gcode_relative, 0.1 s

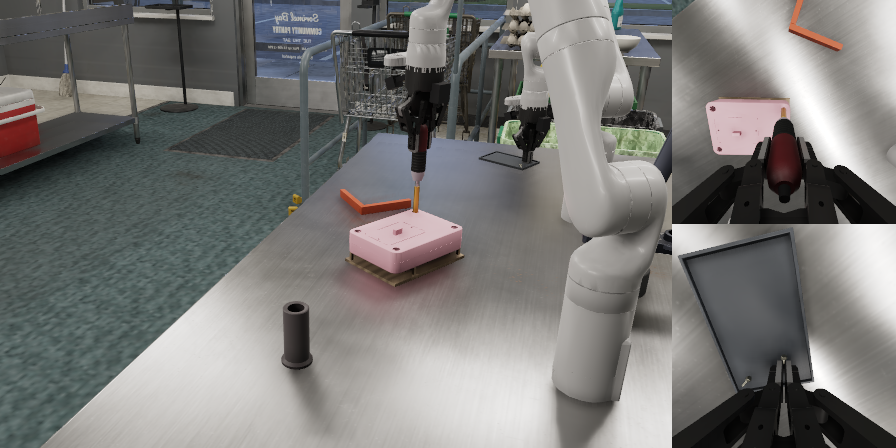R 209 -719 28, 0 0 -100, -62 -79 0, 1. L 401 -78 226, 2 -2 -100, -50 -86 1, 29. Camera 152 1186 579, 29 -87 -39, -95 -32 0

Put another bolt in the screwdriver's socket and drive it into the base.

T1 G91 G1 X0.0 Y0.0 Z0.0 A0.0 B0.0 C0.0 S0.0
T2 G91 G1 X0.0 Y0.0 Z0.0 A0.0 B0.0 C0.0 S0.0
